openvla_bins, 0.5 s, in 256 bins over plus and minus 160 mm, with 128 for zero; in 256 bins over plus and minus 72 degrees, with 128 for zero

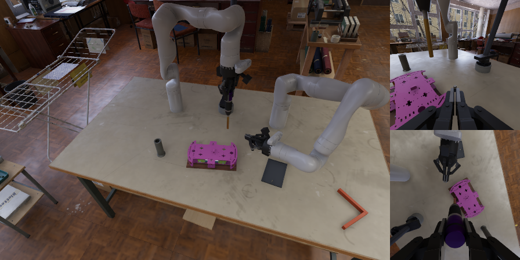R 148 -157 969, 8 73 68, -63 57 -53, 31. L 273 38 1115, -62 -31 72, 75 -50 43, 2. Camera 1712, -8 -72 -69

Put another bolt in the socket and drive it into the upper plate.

188 137 119 128 128 128 44 128 128 128 128 128 128 0
